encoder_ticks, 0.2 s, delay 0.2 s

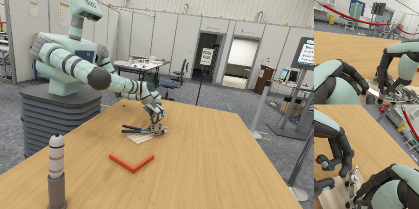R joints 83 31 -81 87 67 -90 120, 579 -32 51, 0 0 -100, 99 -17 0, 2, tips 12 32 104, 20 48 105, 5 46 104. L joints 38 12 -9 76 87 -67 31, 574 16 55, -22 -84 -50, -97 26 0, 5, tips 15 -27 90, 15 -52 92, 5 -36 62. Torso joints 204. Base. Camera 739 -945 449, -16 94 -30, 97 21 14
2991,2400,1121,3036,2808,1019,3411,2,12,32,104,20,48,105,5,46,104,2484,2181,1945,2914,3039,1288,2396,5,15,-27,90,15,-52,92,5,-36,62,204,0,0,2048

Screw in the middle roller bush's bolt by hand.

2991,2399,1121,3035,2809,1020,3410,8,12,29,104,20,51,105,5,49,104,2484,2181,1945,2914,3039,1288,2396,4,15,-27,90,15,-52,92,5,-37,62,204,0,0,2048
